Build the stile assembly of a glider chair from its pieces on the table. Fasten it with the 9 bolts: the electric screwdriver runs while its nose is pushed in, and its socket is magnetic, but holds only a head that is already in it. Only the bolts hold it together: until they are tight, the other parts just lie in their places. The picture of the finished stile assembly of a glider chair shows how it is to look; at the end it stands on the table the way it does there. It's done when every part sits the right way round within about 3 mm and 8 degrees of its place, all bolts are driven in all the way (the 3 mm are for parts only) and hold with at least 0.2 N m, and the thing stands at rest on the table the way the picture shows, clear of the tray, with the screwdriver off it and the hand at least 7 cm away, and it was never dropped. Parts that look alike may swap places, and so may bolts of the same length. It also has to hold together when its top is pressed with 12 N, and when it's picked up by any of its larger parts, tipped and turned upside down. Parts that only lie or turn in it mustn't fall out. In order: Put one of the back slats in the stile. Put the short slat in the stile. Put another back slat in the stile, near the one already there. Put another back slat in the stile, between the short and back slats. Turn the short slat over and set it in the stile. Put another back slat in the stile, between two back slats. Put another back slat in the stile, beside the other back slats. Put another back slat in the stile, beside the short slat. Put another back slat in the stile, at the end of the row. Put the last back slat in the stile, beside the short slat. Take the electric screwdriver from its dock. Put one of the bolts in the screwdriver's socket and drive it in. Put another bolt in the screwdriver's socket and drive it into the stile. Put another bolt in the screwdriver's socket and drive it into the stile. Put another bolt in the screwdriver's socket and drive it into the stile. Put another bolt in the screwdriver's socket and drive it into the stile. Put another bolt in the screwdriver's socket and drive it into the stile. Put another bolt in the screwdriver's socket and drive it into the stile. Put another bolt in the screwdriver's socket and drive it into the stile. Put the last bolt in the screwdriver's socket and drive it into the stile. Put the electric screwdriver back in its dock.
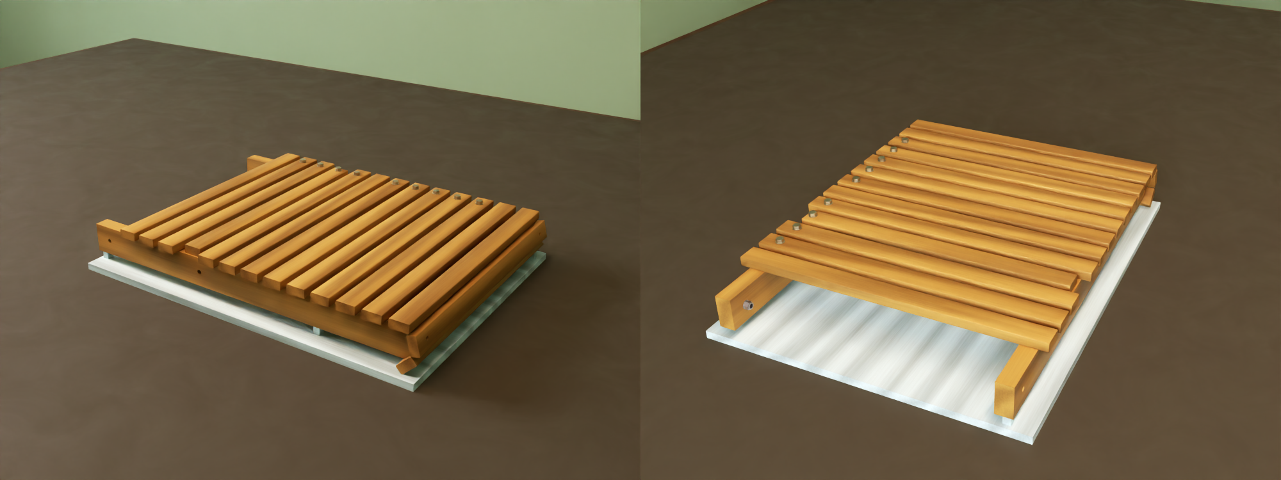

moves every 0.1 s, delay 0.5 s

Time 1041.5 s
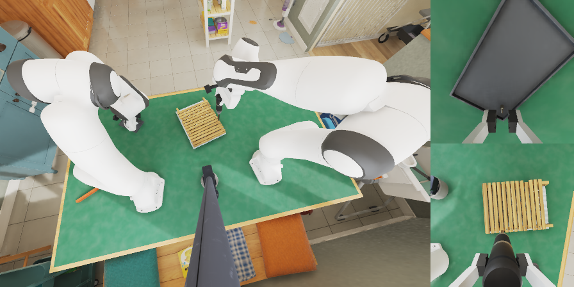C569 R504653369463592485461499592036e578561280 L365717374500600500481500598017e406575323

hold
hold
hold
hold
hold
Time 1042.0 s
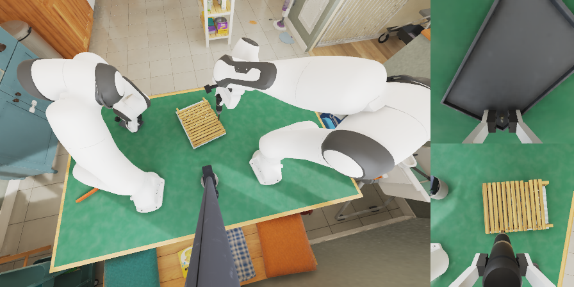C569 R504653369463592485461499592036e578561280 L365720374500600500481500598011e405577325

L500500500500500500503
hold
hold
L500500500500500500497
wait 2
L500501500
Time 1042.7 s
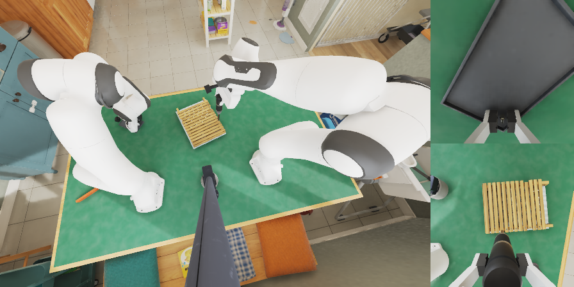C569 R504653369463592485461499592036e578561280 L365720374500600500481500598014e405577325

L500501500500500500497
L500501500500500500509
L500500501500500500497
hold
L500500500500500500497
hold
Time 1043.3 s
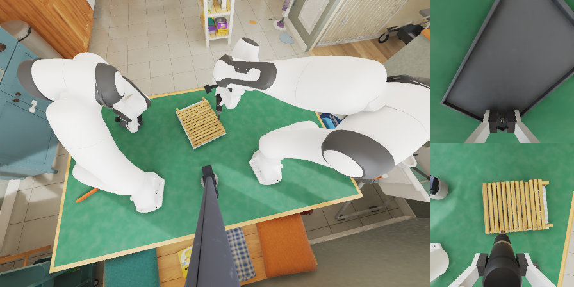C569 R504653369463592485461499592036e578561280 L365721374500600500481500598007e405577325

hold
hold
hold
hold
hold
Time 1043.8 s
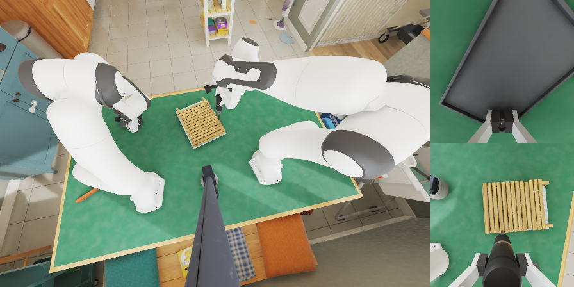C569 R504653369463592485461499592036e578561280 L365721375500600500481500598006e405577325

hold
hold
hold
hold
hold
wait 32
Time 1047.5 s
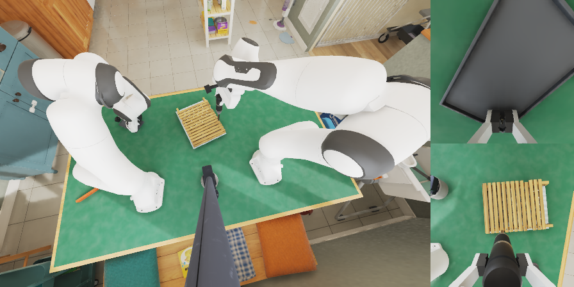C569 R504653369463592485461499592036e578561280 L365721374500600500481500598006e405577325

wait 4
L500496500
L500491500
L495487499
L489487497
L479485495
L471481494
L464479491
L463480490
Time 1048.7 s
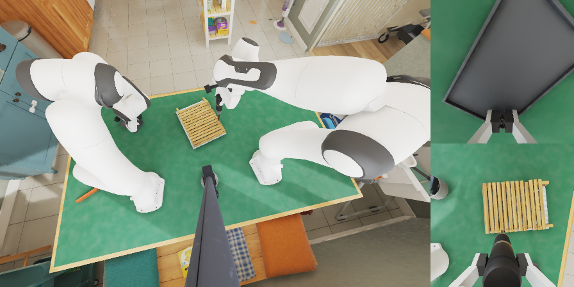C569 R504653369463592485461499592036e578561280 L365718374500600500481500598006e406575323

L485495494
L514514501
L529523505
R500499500 L525521504
L518515503
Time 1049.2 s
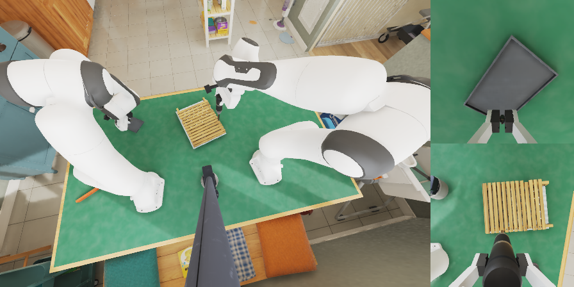C569 R504653369463592485461499592036e578561280 L351709371500600500481500598006e400570316

L512512502
L506510501
L503509500
L500506499
L500503500
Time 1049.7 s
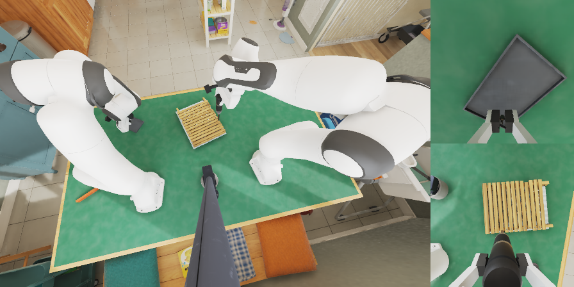C569 R503653369463592485461499592036e578561280 L358715372500600500481500598006e403574322

L500501501
L500501500
L500501500
hold
hold
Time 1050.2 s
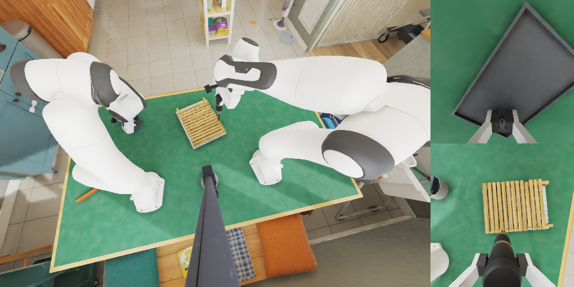C569 R504653369463592485461499592036e578561280 L360720372500600500481500598006e403576324

hold
hold
hold
hold
L500500500500500500504
